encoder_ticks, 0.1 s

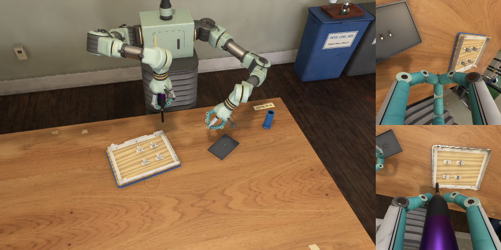R joints 119 22 -105 87 -100 108 -50, 519 -102 290, 1 -3 -100, -24 -97 2, 24, tips 0 -22 145, 17 8 144, -17 8 144. L joints 73 41 -70 90 -103 84 -23, 547 118 126, 2 -59 -81, 74 -54 41, 0, tips 0 8 131, 7 -4 131, -6 -4 131. Torso joints 300. Base. Camera 1464 -190 1165, -67 15 -73, 20 98 2
3397,2297,853,3038,913,3278,1482,24,0,-22,145,17,8,144,-17,8,144,2875,2516,1250,3076,878,3007,1786,0,0,8,131,7,-4,131,-6,-4,131,300,0,0,2048

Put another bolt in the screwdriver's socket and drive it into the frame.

3408,2215,879,2991,930,3296,1532,9,2,3,131,-14,-13,116,6,-5,129,2800,2535,1313,3115,948,2906,1559,0,0,7,130,4,-2,129,-5,-3,130,300,0,0,2048
